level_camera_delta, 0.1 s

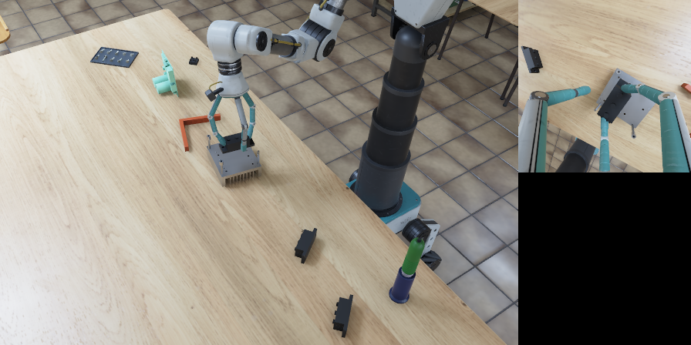R -42 1004 1086, 10 97 -23, -36 25 90, 65, tips 0 -36 199, 35 20 200, -35 20 200. Base. Camera 1141, 1 72 69, 100 -1 0

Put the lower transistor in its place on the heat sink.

R500501500500500500484t500500500i454494487m547495487
